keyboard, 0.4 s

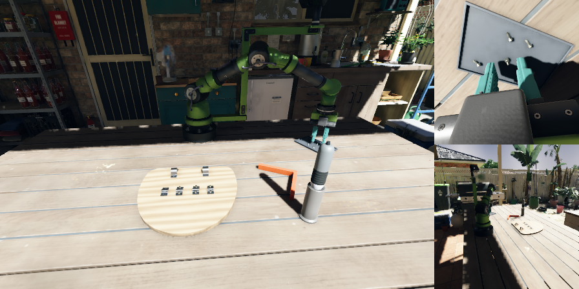R 435 392 779, 1 100 -1, -87 1 50, 30. Camera 422, -1 47 88, 100 2 0

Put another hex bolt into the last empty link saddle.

> f4 w2 q4 x14
